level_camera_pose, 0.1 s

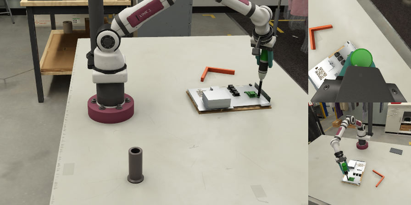R 432 577 1435, 27 86 42, 83 1 -55, 33. Camera 1496, 1 47 89, 100 -2 0
R608644609527586542583501445033

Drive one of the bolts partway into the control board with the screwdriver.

R608643609527587542583500445024
